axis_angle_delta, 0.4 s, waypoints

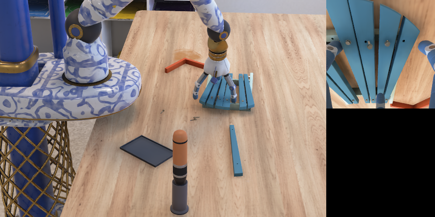R 480 135 44, 1 23 -97, -81 58 13, 135, tips 0 -75 147, 66 37 147, -66 38 147. Base. Camera 420 -1568 903, -6 87 -48, 100 7 0

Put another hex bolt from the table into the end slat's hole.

position: 0.0 0.0 2.0; rotation: -0.57 0.17 -0.81 0.1; thumb: 0.0 0.0 -0.1; index: 0.0 0.1 0.0; middle: 0.0 0.0 0.0
base: 0.0 0.0 0.0
